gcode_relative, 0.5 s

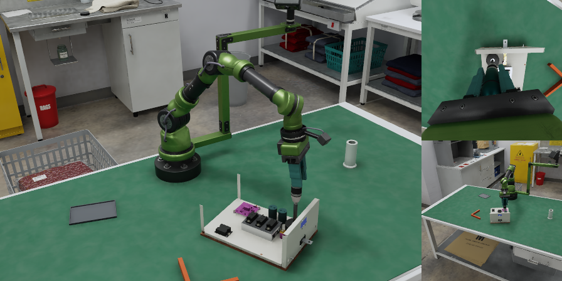R 522 145 195, 13 8 -99, 58 -81 1, 31. Camera 1417 -569 905, -79 40 -46, 47 88 -4

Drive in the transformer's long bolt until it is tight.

G91 G1 X-0.7 Y0.3 Z-0.7 A0.0 B0.0 C0.0 S0.1
